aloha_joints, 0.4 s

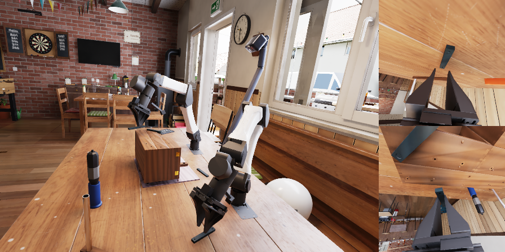R joints 30 25 52 75 90 0, 435 -84 225, 42 24 -88, -49 87 0, 13. L joints -42 -28 151 20 77 -15, 261 443 36, 59 22 -78, -38 93 -2, 28. Camera 474 923 483, -28 -93 -24, -96 27 7
[-0.727, -0.496, 2.638, 0.353, 1.346, -0.256, 0.38, 0.523, 0.428, 0.909, 1.303, 1.572, 0.007, 0.17]

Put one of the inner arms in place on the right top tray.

[-0.731, -0.484, 2.663, 0.300, 1.339, -0.260, 0.38, 0.706, 0.515, 0.761, 1.351, 1.543, -0.049, 0.03]
